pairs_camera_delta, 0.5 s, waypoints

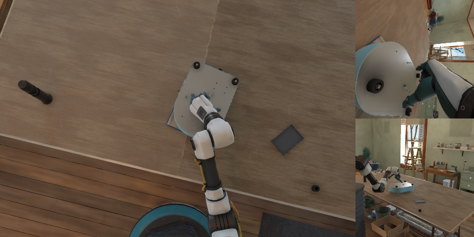R 104 -59 1148, 32 -37 87, -86 -49 11, 66, tips 15 -8 124, 15 103 125, 6 44 74, -10 41 66, -21 39 59. Base. Camera 1259, 0 -19 -98

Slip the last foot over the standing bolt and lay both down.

position x=+84 y=+65 z=+4 rotation rx=+0.1 ry=+6.1 rz=+22.1 grip=-45 thumb thumb_x=+0 thumb_y=+31 thumb_z=+3 index index_x=+1 index_y=-34 index_z=+3 middle middle_x=+0 middle_y=+0 middle_z=-5 ring ring_x=+0 ring_y=+0 ring_z=-5 little little_x=+1 little_y=+0 little_z=-4 | base forward=+0 left=+0 turn_left=+0.0
